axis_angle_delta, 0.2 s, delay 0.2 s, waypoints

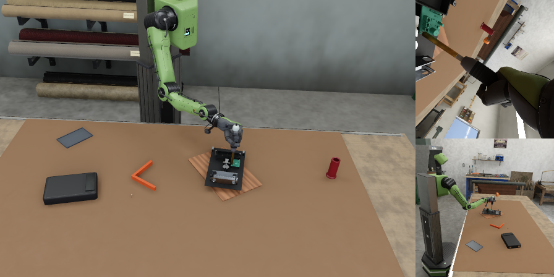R 732 -342 973, 71 -70 -5, 70 72 -3, 0, tips 35 64 103, 20 38 67, 5 37 67, -10 35 60. Base. Camera 1466 -1391 1953, -52 61 -60, 74 67 4

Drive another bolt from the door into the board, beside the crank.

position: 0.0 -0.1 -0.3; rotation: 0.75 0.40 -0.53 0.2; thumb: -0.1 0.1 0.0; index: 0.1 0.7 -0.9; middle: 0.0 1.0 -0.8; ring: 0.0 1.0 -0.7
base: 0.0 0.0 0.0
